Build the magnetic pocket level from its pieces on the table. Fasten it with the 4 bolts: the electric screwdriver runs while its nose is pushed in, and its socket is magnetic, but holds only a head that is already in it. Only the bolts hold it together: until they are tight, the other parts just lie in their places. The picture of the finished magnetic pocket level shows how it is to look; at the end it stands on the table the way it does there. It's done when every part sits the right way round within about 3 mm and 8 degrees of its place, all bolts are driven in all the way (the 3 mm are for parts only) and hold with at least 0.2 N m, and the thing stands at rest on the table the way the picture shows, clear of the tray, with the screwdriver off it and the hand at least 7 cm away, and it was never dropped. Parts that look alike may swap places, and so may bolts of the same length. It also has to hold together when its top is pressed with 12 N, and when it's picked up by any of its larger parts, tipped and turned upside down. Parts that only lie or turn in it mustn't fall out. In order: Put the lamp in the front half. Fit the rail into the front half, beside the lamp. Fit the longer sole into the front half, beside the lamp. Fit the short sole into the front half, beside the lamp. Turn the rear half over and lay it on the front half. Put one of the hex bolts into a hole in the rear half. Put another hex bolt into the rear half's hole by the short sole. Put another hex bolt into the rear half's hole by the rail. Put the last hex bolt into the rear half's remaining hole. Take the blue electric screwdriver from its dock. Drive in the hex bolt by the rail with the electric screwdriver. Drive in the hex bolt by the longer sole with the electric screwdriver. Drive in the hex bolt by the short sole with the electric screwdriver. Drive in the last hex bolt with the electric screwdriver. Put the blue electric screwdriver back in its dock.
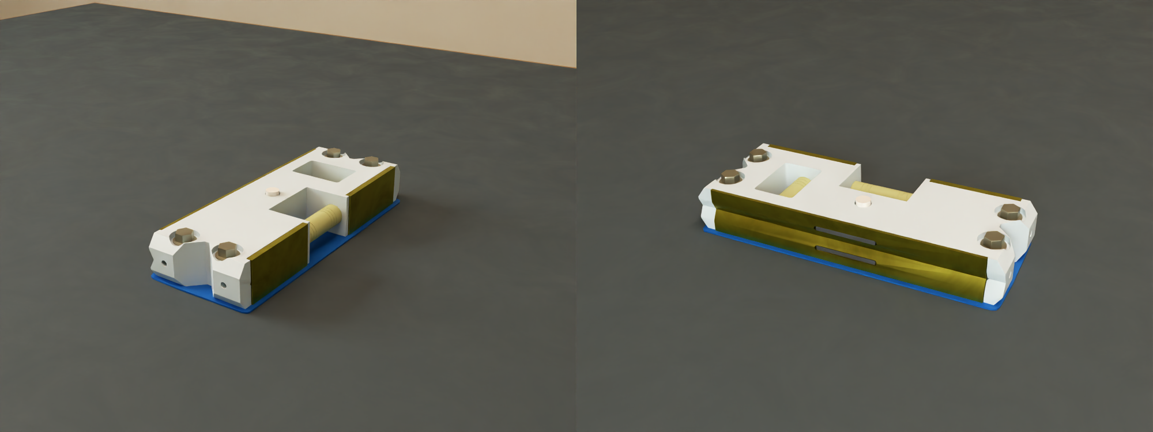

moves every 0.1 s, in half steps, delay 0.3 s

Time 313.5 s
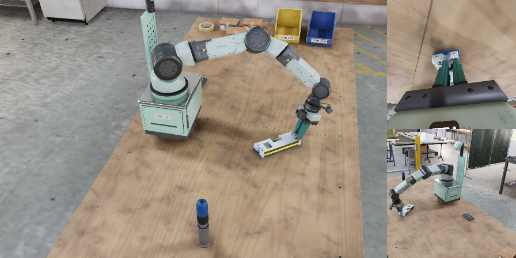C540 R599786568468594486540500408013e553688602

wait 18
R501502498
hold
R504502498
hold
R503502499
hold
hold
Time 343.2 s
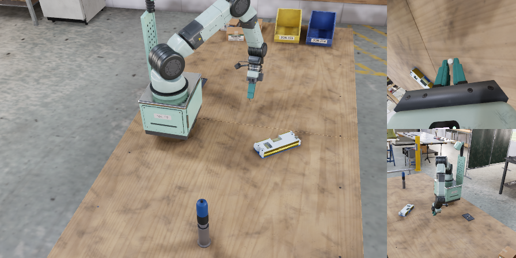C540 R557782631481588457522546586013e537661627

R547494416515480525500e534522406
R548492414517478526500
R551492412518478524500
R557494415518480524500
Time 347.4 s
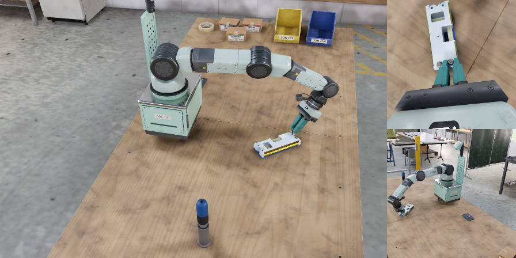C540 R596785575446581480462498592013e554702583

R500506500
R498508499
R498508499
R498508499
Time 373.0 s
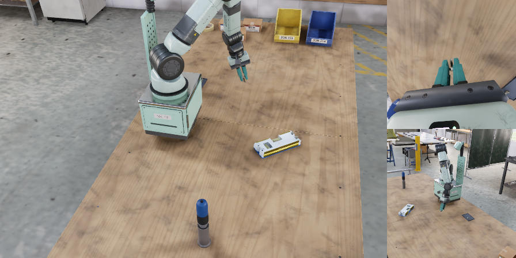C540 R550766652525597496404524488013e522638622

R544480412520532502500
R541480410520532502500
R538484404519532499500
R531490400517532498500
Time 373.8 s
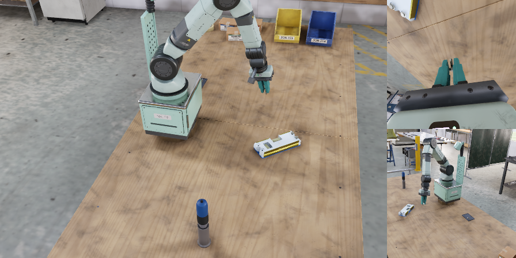C540 R570758612526596511411520540013e521631586

R498520400517532494500
R491528400517532494500
R478534406518532492500
R468538407518532492500
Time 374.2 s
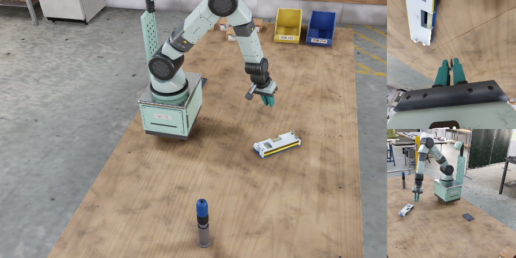C540 R571761589533593516424516563013e519631575

R464538412517530491500e509536441
R465538413518530492500
R468538424521528492500
R471542434520526493500
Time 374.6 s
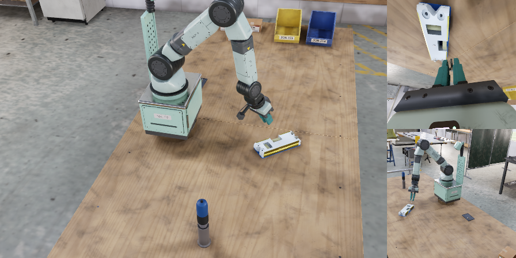C540 R565768569542588520442510581013e521636564

R477542452512518495500
R485540470
R493532484
R498524492
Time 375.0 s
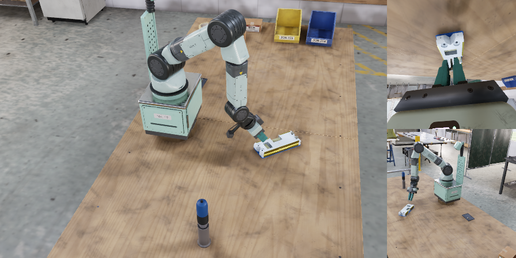C540 R559777553551583523459500591013e520646547

R499514497
hold
hold
hold
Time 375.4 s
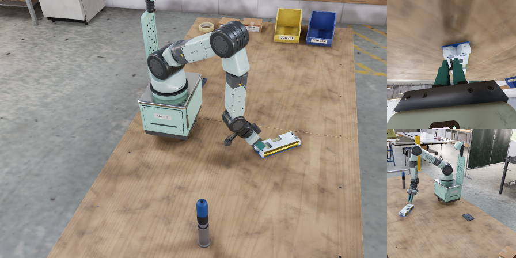C540 R557783550552582523460500592013e522653541

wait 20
R500504500
R502506501502500501500e506506501
R502508501
R500508500
R500506500
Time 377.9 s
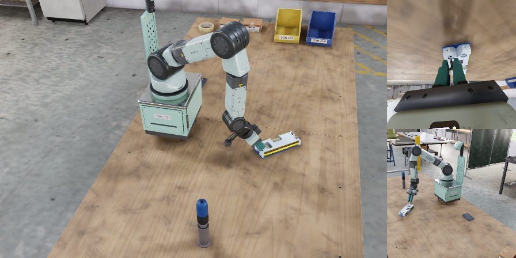C540 R557784550552582523460500592013e523654541

R500506500
R499506502
R499506502
R500508500
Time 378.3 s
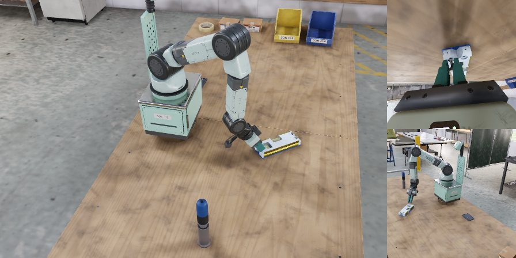C540 R558785550552582523460499592013e524656541

R500510500
R500508500
R500506500
R500506500
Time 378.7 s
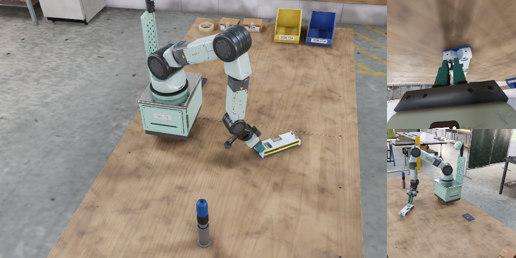C540 R557787550552582523460499592013e525658540

R500506500
R500500500
hold
hold
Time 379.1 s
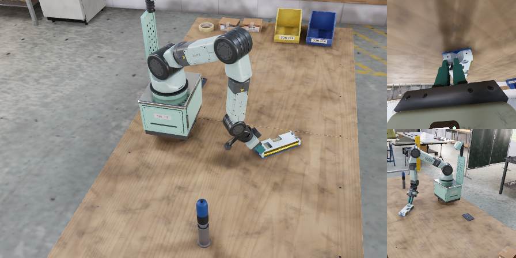C540 R557789550552582523460499592013e525659540

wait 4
R500500500500500500514
R500500500500500500506
hold
hold
hold
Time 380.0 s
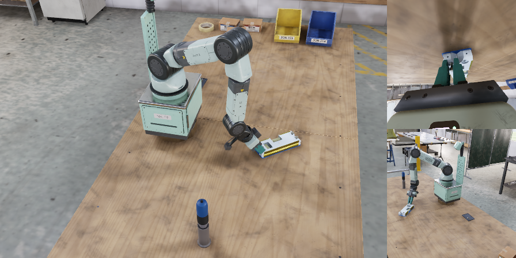C540 R557788550552582523460499592015e525659540

hold
hold
hold
R500498500
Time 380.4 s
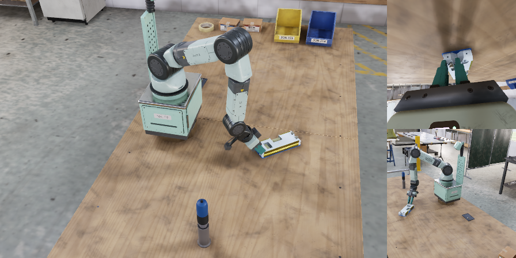C540 R557788550552582523461499592019e525659540

R500494500
R498486499
R501476498
R503470499
R500474500
R500482500
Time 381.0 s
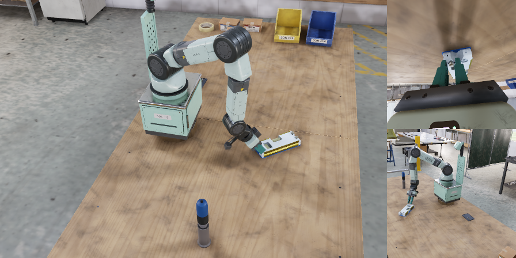C540 R557787550552582523460499592019e524657540

R500490500
hold
hold
hold
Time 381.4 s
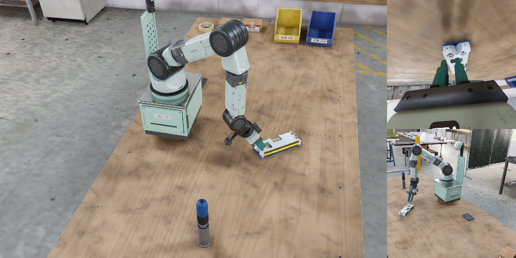C540 R558782550552582523460499592019e522652542

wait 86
R503498506503500502503
R511494520508504507500
R522490541511510513500
R531488562517516519494
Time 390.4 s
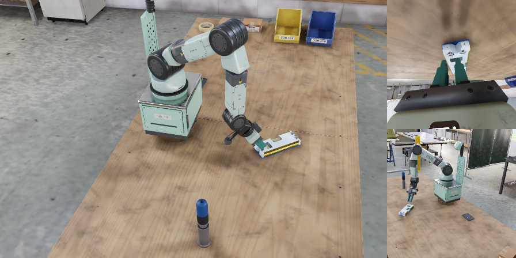C540 R558781550552582523461499592019e521652542

R533484575519518523500
R530482580520518525500
R524482586520520525500
R522482594518520524500e505496512
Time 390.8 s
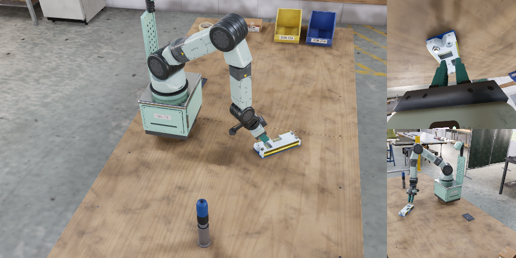C540 R563779561545585528470485594017e522649545

R517486605516520523500
R507490606516520521500
R503492610517520522500
R503492606516520521500
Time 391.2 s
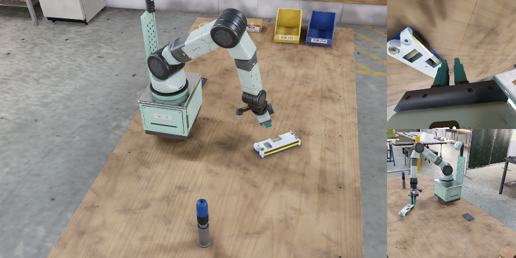C540 R568775580533588534488468594017e522647548

R500490607515520522500
R489490610515520522500
R476492604513522521500
R464496602512522519500
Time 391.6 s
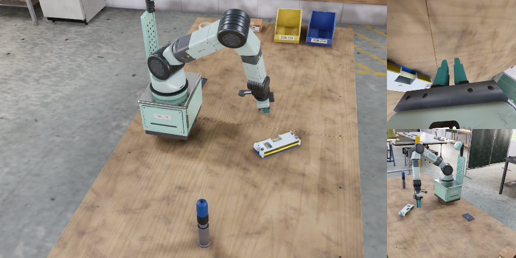C540 R569773606523589540511456589017e528650552

R456498599512522519500
R457500598512520519500
R454500598512520519500e512492595
R452500597510522518500
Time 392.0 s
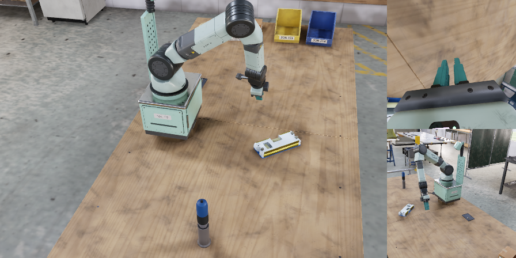C540 R562772629517587546532451581017e534647572

R451500592510522518500
R446504593511522520500
R441508586511522520500
R437510579511526520500
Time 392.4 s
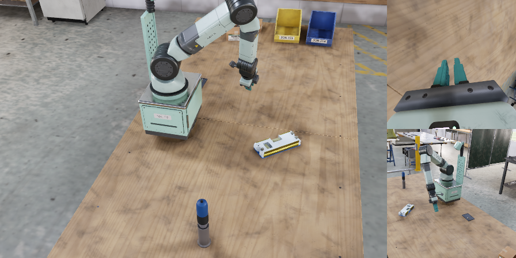C540 R553772647513586550549451572017e536646588

R433510575511528520500
R426510570511528520500
R422512566512528523500
R423510564512528523500
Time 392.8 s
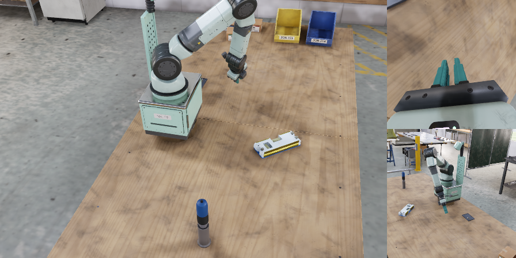C540 R540774666510583555569455557017e536648604

R427510557512526523500e500530556
R430512552512526523500
R437512544510528522500
R442512540510528522500
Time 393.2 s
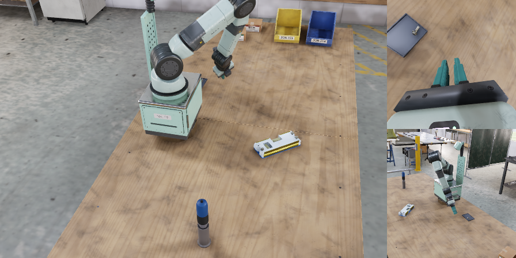C540 R524776680508580560586464537017e537653617

R448510534510528522500
R449510533512526523500
R451512532512526523500
R458514529512526523500
